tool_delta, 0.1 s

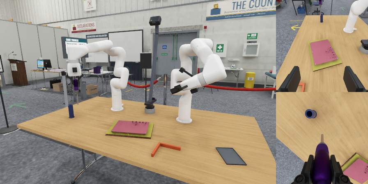R -507 219 1318, 0 100 1, 91 0 42, 32. L 223 216 976, -81 43 40, 45 0 89, 80. Camera 547, 0 23 97, 100 1 0

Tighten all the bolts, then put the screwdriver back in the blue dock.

R546470492500501528469 L500500500500500499500
